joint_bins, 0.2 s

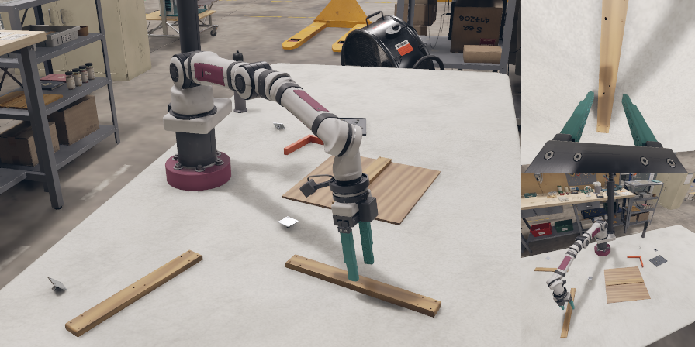R joints 39 77 28 -18 78 -46, 488 -376 804, 17 -4 -98, 28 96 0, 53. Camera 624 -1317 1419, -30 86 -41, 95 31 -4

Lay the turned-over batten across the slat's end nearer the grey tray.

129 128 134 131 121 129 177
